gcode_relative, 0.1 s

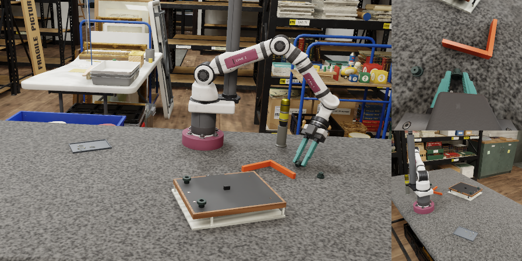R 203 357 24, 43 -43 -79, -71 -71 0, 25. Camera 1596 27 608, -94 -3 -33, -5 100 4

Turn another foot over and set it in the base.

G91 G1 X11.4 Y-6.2 Z9.4 A2.6 B0.6 C-0.9 S19.8
